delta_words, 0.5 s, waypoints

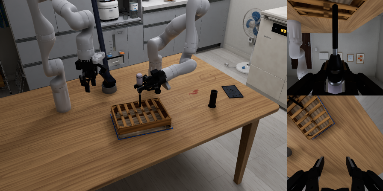R -259 633 1066, 0 100 0, -29 0 -96, 56. L -28 712 1175, -87 17 -47, 48 0 -88, 31. Camera 955, -1 55 84, 100 1 0

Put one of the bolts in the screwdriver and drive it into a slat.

R right 46 up 11 away 22 cw 31 close 1 L right 0 tipaway 0 close 31
